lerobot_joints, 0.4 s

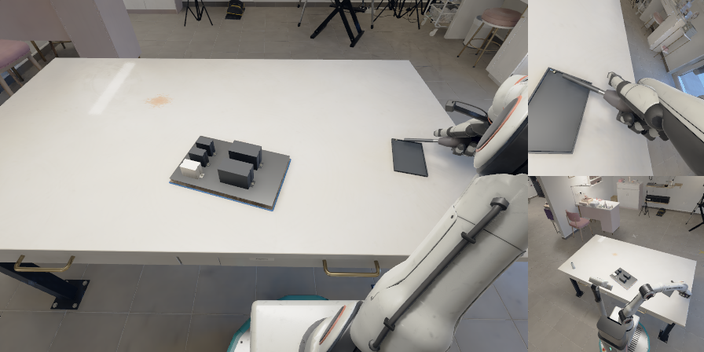R joints 42 25 90 -12 47 -21, 552 -426 5, -21 6 -98, 80 -56 -21, 0, tips 92 135 113, 31 46 96, 8 45 81, -16 45 71, -41 60 63. Torso joints 290. Base. Head 0 50. Camera 18 154 592, 64 0 -77, 0 -100 0
{"j1.pos": 42.1, "j2.pos": 24.8, "j3.pos": 89.8, "j4.pos": -12.0, "j5.pos": 46.6, "j6.pos": -21.0, "grip.pos": 0, "thumb_x.pos": 92.4, "thumb_y.pos": 135.4, "thumb_z.pos": 112.8, "index_x.pos": 30.5, "index_y.pos": 45.5, "index_z.pos": 96.3, "middle_x.pos": 7.6, "middle_y.pos": 45.2, "middle_z.pos": 80.6, "ring_x.pos": -16.5, "ring_y.pos": 44.7, "ring_z.pos": 71.0, "little_x.pos": -41.4, "little_y.pos": 59.5, "little_z.pos": 63.5, "t1.pos": 289.9, "forward.pos": 0.0, "left.pos": 0.0, "turn_left.pos": 0.0, "pan.pos": 0.0, "tilt.pos": 50.1}

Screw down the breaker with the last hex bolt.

{"j1.pos": 42.3, "j2.pos": 24.5, "j3.pos": 90.9, "j4.pos": -10.3, "j5.pos": 45.0, "j6.pos": -21.3, "grip.pos": 0, "thumb_x.pos": 91.1, "thumb_y.pos": 135.6, "thumb_z.pos": 113.5, "index_x.pos": 31.0, "index_y.pos": 45.4, "index_z.pos": 91.8, "middle_x.pos": 7.8, "middle_y.pos": 48.6, "middle_z.pos": 81.4, "ring_x.pos": -16.7, "ring_y.pos": 46.9, "ring_z.pos": 69.2, "little_x.pos": -41.4, "little_y.pos": 59.5, "little_z.pos": 63.6, "t1.pos": 290.0, "forward.pos": 0.0, "left.pos": -0.1, "turn_left.pos": 0.0, "pan.pos": 0.1, "tilt.pos": 50.1}
